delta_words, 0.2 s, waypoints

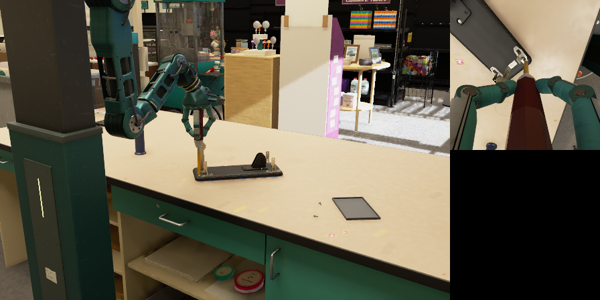R -92 377 1461, 1 100 1, -87 1 -49, 23, tips 0 -20 151, 20 12 151, -15 9 151. Base. Camera 543, 0 28 96, 100 1 0

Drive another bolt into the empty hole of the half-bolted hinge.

R left 1 down 1 tipaway 0 close 15t502516492i462490477m527494485 B500500500
